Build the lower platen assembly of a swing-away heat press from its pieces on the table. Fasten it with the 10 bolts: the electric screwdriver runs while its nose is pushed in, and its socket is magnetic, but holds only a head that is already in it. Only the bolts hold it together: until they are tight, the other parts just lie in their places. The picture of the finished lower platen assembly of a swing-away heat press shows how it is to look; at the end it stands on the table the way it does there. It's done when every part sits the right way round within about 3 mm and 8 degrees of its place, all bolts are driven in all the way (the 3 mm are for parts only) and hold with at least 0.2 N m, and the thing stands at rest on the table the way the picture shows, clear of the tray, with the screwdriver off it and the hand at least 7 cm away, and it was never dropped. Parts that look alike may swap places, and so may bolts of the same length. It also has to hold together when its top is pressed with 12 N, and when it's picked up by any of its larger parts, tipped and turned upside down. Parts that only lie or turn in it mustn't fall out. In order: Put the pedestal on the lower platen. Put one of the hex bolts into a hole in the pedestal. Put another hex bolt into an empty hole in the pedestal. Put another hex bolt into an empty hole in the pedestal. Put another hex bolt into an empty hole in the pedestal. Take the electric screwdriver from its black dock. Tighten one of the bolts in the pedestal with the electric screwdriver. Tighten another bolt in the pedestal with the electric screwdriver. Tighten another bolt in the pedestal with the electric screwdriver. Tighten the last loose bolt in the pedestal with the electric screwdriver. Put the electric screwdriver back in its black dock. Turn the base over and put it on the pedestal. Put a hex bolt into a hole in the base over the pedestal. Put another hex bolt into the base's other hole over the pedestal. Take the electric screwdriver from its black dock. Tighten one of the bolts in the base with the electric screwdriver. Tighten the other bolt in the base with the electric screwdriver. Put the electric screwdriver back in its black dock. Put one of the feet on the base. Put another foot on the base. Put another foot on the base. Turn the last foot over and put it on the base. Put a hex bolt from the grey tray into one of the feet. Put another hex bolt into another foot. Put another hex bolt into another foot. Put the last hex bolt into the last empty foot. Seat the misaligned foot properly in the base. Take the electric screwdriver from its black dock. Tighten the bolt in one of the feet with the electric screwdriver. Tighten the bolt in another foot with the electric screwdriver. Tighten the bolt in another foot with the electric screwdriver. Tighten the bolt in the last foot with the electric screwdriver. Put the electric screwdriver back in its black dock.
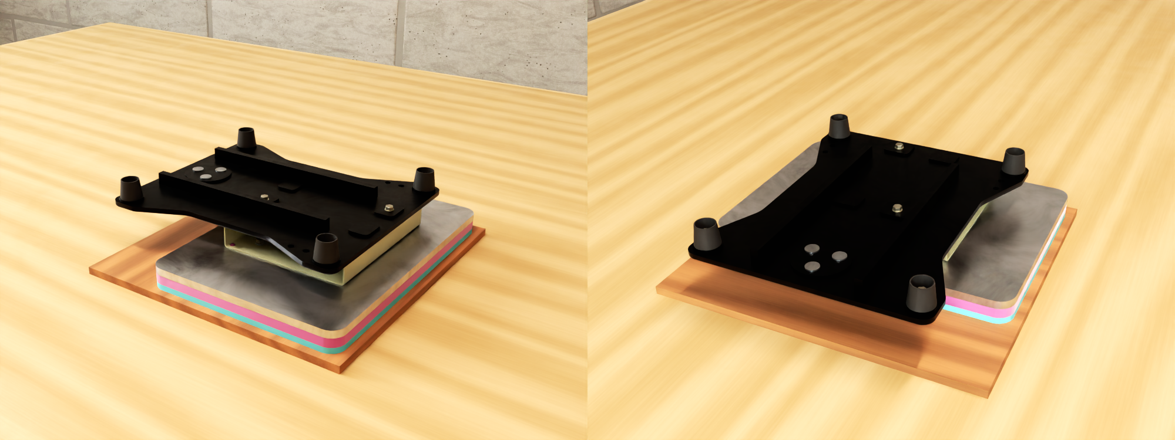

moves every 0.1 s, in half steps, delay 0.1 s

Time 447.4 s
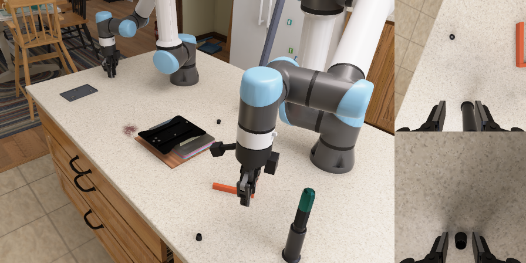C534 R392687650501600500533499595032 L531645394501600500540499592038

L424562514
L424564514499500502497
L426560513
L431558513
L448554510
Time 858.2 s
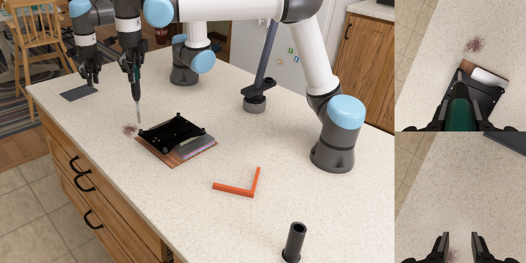C534 R399651554500600501533500594030 L451623507501600500538499592028

L503508497
L503508497
L503508499
L501508498
L500510500
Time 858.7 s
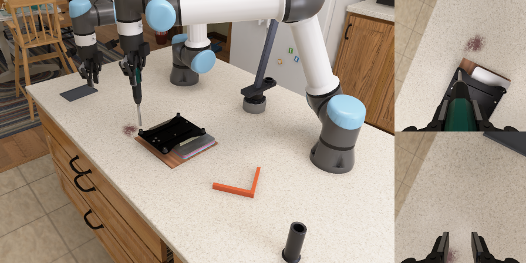C534 R399651554500600501533500594030 L452626506501600500538499592028

L500510500
L500510500
L500508500
L500508500
L500508500
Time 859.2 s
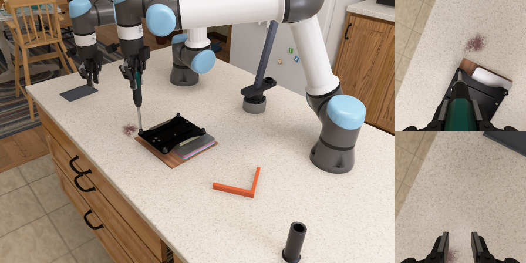C534 R399651554500600501533500594030 L452629506501600500538499592028

L500508500
L500506500
L500506500
L500508500
L500510500
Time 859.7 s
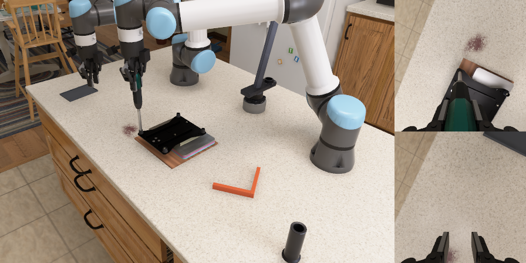C534 R399651554500600501533500594030 L452630506501600500538499592028

L500512500
hold
L500510500
hold
hold
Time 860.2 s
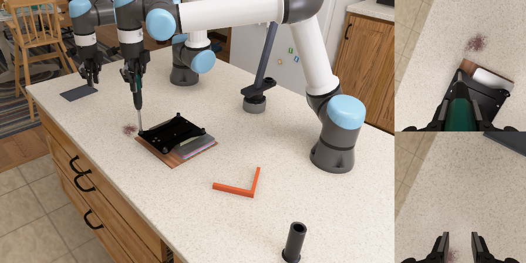C534 R399651554500600501533500594030 L451631506501600500538499592028

L502508501
hold
L500508500
hold
hold
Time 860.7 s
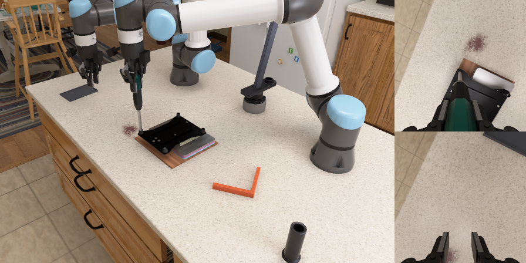C534 R399651554500600501533500594030 L451632506501600500538499592028

L502508501
hold
hold
L500508500
hold
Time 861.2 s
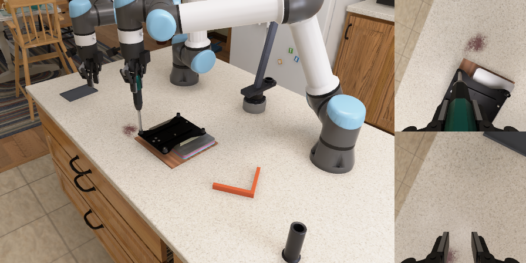C534 R399651554500600501533500594030 L452632506501600500538499592028

L500510500
hold
hold
hold
hold
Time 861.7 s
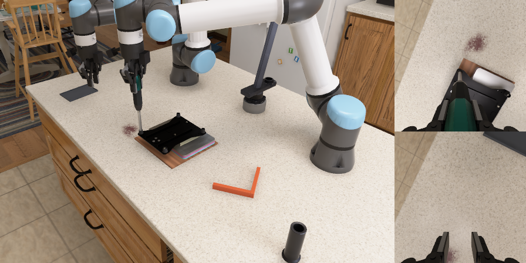C534 R399651554500600501533500594030 L451632506501600500538499592028

hold
hold
hold
L502510501
hold
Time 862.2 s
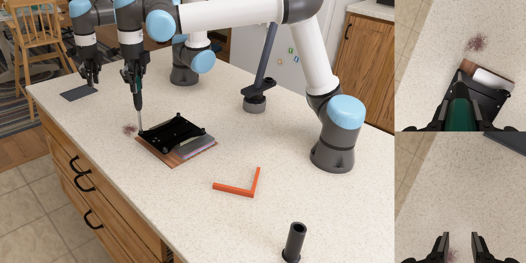C534 R399651554500600501533500594030 L451632506501600500538499592028

hold
L500508500
hold
hold
hold
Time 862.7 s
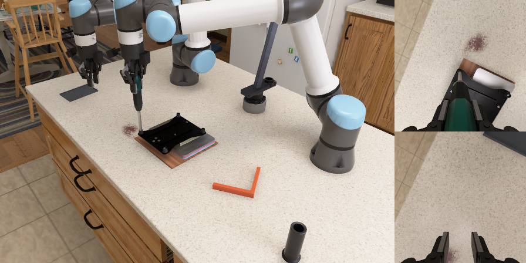C534 R399651554500600501533500594030 L452632506501600500538499592028

hold
L500510500
hold
hold
hold
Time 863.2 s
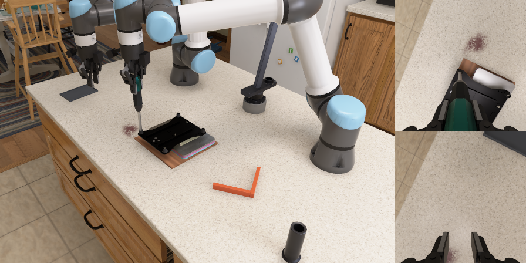C534 R399651554500600501533500594030 L451633506501600500538499592028

hold
hold
L502510501
hold
hold
